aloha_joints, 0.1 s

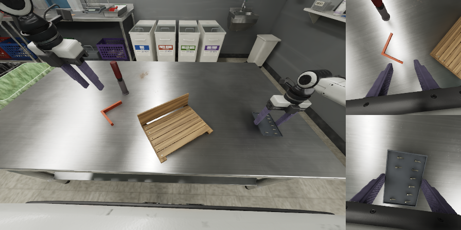R joints 73 60 -80 69 84 -82 11, 509 -480 41, -1 0 -100, -6 -100 1, 96. L joints 99 60 -81 96 91 -95 26, 514 329 255, 20 -4 -98, -17 -98 1, 56. Torso joints 330. Base. Head 2 51. Camera 147 2 533, 63 2 -78, 3 -100 0
[1.722, 1.042, -1.412, 1.672, 1.589, -1.663, 0.462, 0.44, 1.268, 1.049, -1.404, 1.196, 1.462, -1.434, 0.198, 0.75, 0.330, 0.000, 0.000, 0.000, 0.029, 0.888]

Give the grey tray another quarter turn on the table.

[1.719, 1.045, -1.413, 1.676, 1.587, -1.658, 0.461, 0.44, 1.273, 1.050, -1.418, 1.200, 1.466, -1.426, -0.016, 0.67, 0.331, 0.000, 0.000, 0.000, 0.028, 0.888]
